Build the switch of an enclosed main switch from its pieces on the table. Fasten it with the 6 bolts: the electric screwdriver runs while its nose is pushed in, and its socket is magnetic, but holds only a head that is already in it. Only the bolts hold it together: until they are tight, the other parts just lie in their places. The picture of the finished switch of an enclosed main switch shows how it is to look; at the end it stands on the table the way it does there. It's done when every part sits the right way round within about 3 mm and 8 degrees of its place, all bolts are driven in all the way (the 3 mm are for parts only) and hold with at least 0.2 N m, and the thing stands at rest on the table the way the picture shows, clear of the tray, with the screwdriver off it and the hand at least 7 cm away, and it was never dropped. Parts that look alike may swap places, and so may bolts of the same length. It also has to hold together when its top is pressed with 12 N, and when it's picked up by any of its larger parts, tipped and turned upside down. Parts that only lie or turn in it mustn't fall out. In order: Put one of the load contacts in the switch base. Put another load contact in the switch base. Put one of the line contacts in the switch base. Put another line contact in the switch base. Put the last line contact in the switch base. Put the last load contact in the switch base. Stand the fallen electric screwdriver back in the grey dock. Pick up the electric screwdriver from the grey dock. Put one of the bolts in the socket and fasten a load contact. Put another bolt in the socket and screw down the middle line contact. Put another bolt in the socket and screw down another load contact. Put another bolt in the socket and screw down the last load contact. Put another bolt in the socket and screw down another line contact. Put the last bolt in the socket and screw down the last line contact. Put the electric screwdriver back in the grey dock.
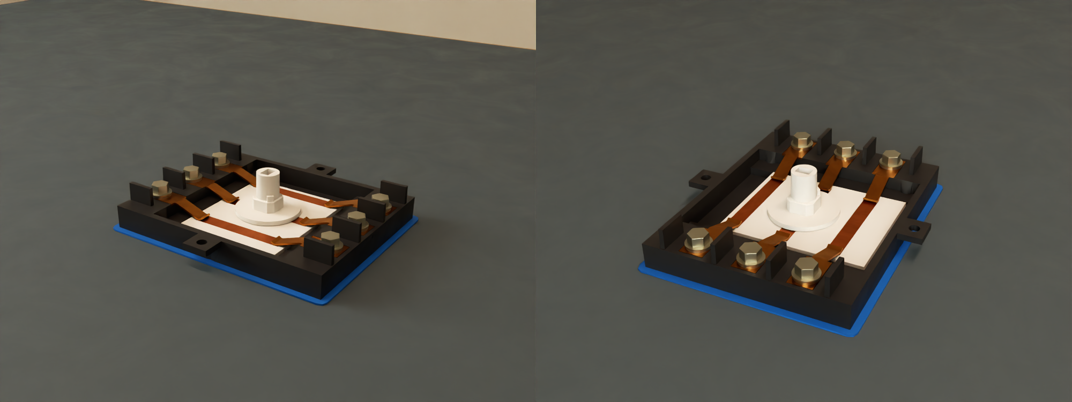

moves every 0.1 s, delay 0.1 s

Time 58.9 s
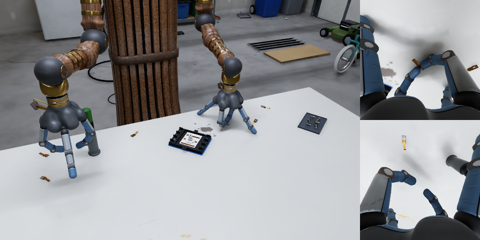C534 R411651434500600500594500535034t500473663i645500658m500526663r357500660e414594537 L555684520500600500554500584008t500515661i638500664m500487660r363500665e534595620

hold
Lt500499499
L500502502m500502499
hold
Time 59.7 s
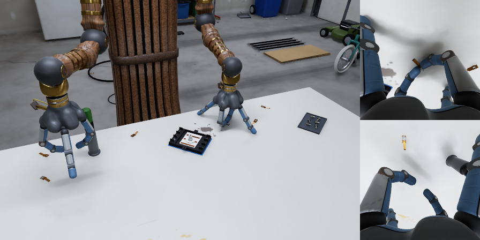C534 R411651434500600500594500535034t500473663i645500658m500526663r357500660e414594537 L556684520500600500554500584008t500515662i638500664m500487661r364500666e534595620

hold
L500501502
L500500502
L500497502
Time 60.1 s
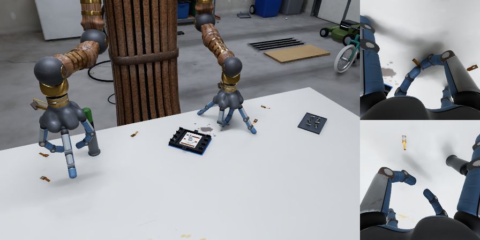C534 R411651434500600500594500535034t500473663i645500658m500526663r357500660e414594537 L556684520500600500554500584007t500514662i638500665m500487661r365500666e534595620

L500494501
L500492501
L500491501
L500493501
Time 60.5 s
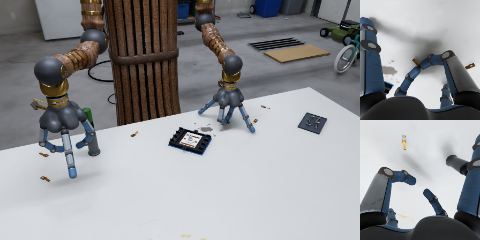C534 R411651434500600500594500535034t500473663i645500658m500526663r357500660e414594537 L556681520500600500554500584007t500514662i634500667m500487661r370500671e534595621

hold
hold
hold
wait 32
L500498500
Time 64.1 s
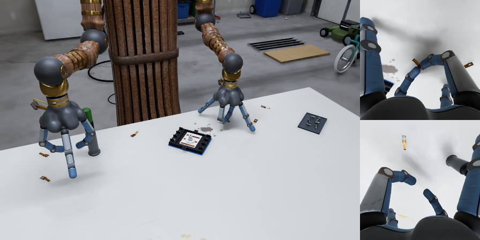C534 R411651434500600500594500535034t500473663i645500658m500526663r357500660e414594537 L555680520500600501554500584007t500514662i634500667m500487661r370500671e534595621

L499495500i501500499r495500496
L497491497m500501499r494500496
L492486491500499500500i502500498r493500495
L486483483500498500500
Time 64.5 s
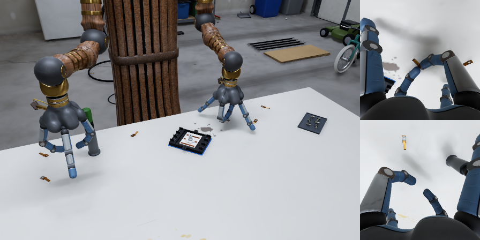C534 R411651434500600500594500535034t500473663i645500658m500526663r357500660e414594537 L554676518500600500554500584007t500514662i632500669m500487661r368500669e534595619

L480482476500497500500t500499500i505500496r495500496
L474484470500497500500
L471488466500497500500
L469493464500496500500i506500495r496500497
